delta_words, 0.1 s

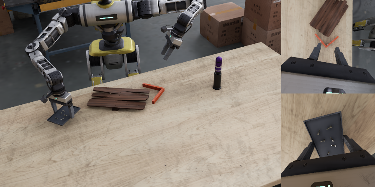R -458 1082 1355, 0 100 -1, -88 0 48, 96. L 62 908 1568, -49 87 -9, -18 0 98, 45. Base. Camera 1139, -4 59 81, 100 7 0

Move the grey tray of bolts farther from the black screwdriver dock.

R right 20 down 4 away 3 ccw 11 close 16 L away 1 B500500500
